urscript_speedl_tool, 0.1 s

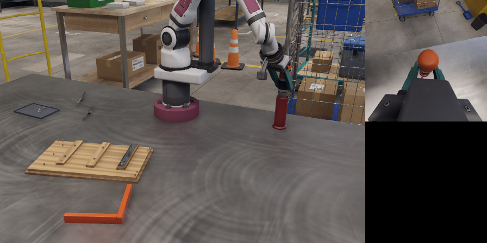R 332 406 1188, 42 79 45, 73 0 -68, 34. Camera 1318, 0 41 91, 100 1 0

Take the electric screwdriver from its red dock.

speedl(in_tool([0.009, -0.002, -0.012, 0.00, 0.00, 0.00]), a=5)
rq_move(255)
